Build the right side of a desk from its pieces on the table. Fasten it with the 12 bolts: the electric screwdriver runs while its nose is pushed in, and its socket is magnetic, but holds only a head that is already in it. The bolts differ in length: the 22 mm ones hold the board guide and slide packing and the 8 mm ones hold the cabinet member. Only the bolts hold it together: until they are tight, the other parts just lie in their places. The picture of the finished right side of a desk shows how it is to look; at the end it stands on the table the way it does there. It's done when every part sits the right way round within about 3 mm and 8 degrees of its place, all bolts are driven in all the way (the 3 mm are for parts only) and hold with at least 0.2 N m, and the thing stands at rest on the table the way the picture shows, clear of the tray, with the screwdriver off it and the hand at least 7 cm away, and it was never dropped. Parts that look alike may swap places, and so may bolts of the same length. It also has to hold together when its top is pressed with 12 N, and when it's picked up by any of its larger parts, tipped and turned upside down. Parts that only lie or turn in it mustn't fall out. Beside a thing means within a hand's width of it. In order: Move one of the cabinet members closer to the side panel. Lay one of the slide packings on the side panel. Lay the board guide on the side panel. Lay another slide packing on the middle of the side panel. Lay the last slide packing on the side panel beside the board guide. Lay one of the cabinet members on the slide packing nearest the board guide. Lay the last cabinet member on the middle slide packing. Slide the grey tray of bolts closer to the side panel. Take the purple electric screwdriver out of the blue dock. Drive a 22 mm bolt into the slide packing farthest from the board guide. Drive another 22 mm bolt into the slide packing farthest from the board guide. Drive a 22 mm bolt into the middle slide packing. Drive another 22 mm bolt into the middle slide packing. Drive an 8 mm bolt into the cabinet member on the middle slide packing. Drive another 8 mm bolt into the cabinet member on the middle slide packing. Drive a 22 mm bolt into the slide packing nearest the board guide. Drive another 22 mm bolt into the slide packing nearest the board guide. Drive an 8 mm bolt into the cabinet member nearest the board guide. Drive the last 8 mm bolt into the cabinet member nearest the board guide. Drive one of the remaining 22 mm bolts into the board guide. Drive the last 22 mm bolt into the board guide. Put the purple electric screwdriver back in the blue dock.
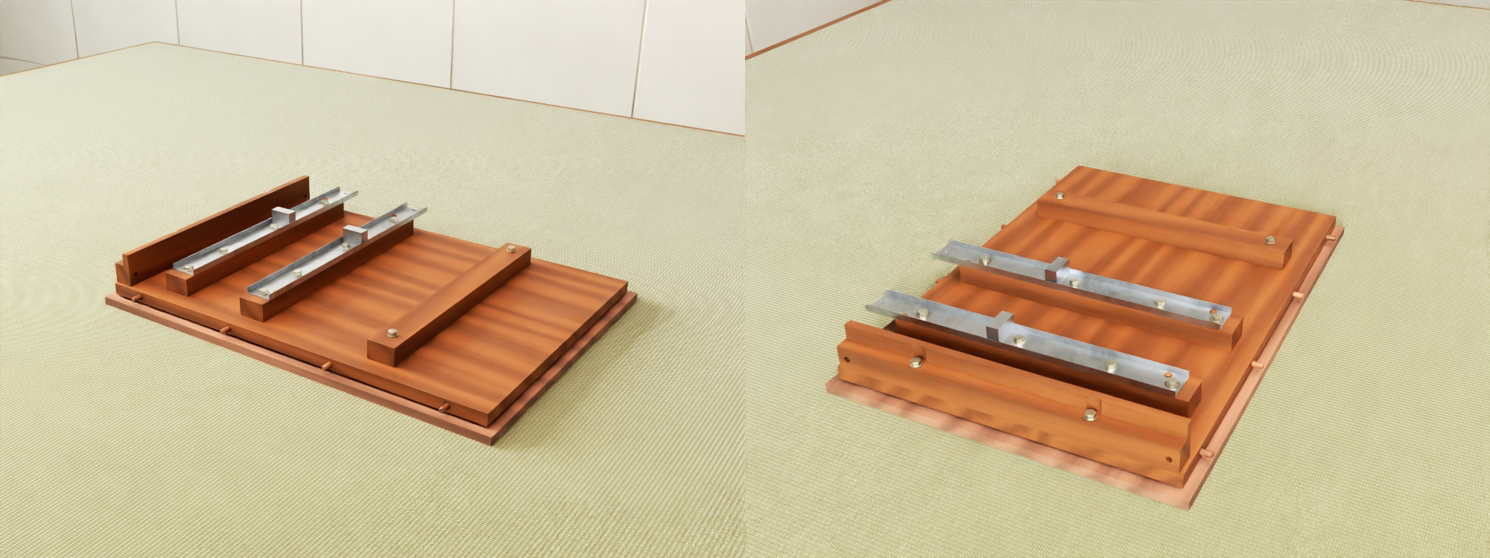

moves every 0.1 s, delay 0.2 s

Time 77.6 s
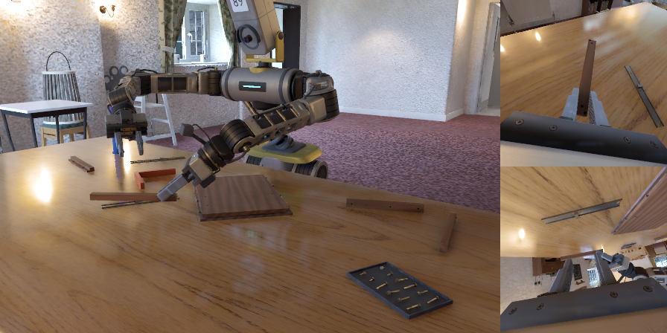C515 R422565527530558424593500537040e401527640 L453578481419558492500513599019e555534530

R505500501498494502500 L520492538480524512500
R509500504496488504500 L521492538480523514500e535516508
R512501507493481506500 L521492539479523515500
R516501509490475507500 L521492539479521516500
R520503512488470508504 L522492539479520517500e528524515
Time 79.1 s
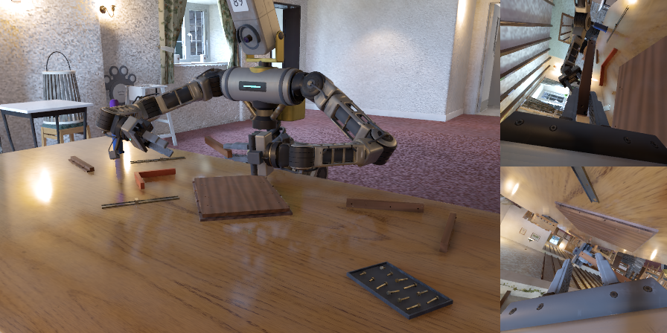C515 R447565542590529468502571570044e412552629 L486565538411501545503600503019e595567553

R519500514472478493500
R518499513472479491500 L500500500500500500500
R519499513474482491500
R520500512478486492500
R520500510484490493500
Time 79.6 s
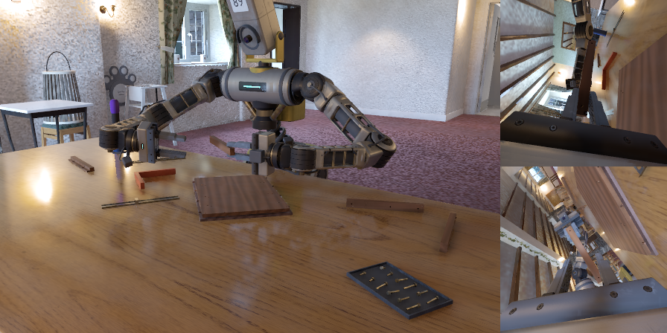C515 R457565549600507499493597523044e424556618 L486565539412500547500600500019e594569554

R519499507490493495500
R515500504495496498500
R510500501498499500500e499501502
R505500500
hold
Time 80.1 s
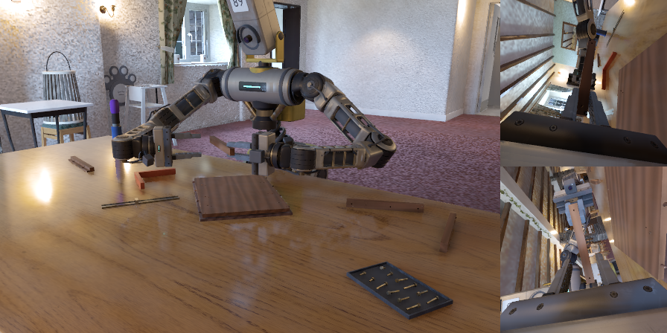C515 R467565554599500513500600500044e427558617 L486565539412500547500600500019e594569554

hold
hold
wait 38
R502499500
R504499501
R506500502
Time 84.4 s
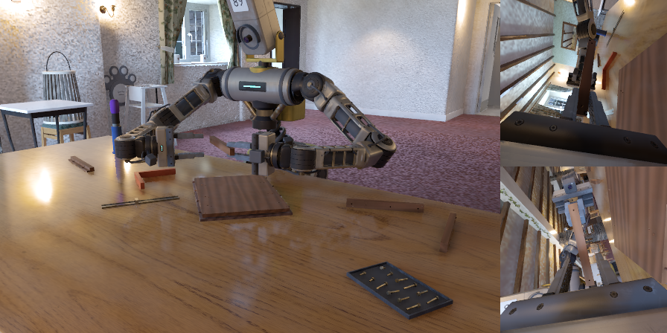C515 R468565554599500513500600500044e427559617 L486565539412500547500600500019e594569554

R509500503
R512500503
R513500502
R512500502
R510500502
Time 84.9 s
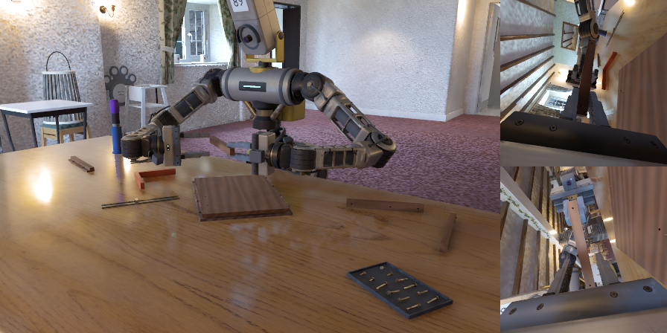C515 R473565555599500512500600500044e426562620 L486565539412500547500600500019e594569554

R508500501
R507500501
R506500500
R505500500
R505500501
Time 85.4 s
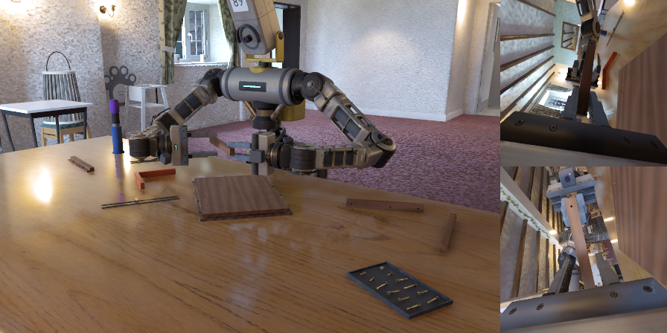C515 R478565555599500512500600500044e427563621 L486565539412500547500600500019e594569554

R503501501
R501501500
R501500499
R501500499500500500460
R500500500500500500460
